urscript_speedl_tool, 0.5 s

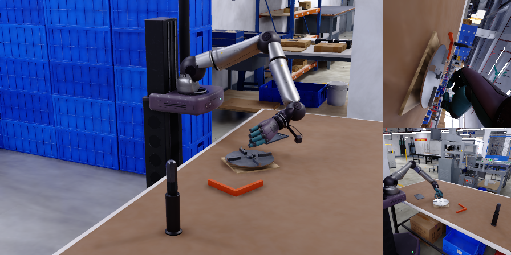R 203 620 1829, -86 49 17, -21 -4 -98, 3, tips 17 33 106, 18 60 107, 6 43 74, -10 40 66, -22 39 59. Base. Camera 682, 0 29 96, 100 1 0

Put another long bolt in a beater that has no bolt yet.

speedl(in_tool([-0.011, 0.000, -0.016, 0.00, 0.15, 0.00]), a=5)
rq_move(247)
set_thumb([0.000, 0.000, 0.000])
set_index([0.000, 0.000, 0.000])
set_middle([0.000, 0.000, 0.000])
set_ring([0.000, 0.000, 0.000])
set_little([0.000, 0.000, 0.000])
set_base([0.000, 0.000, 0.000])
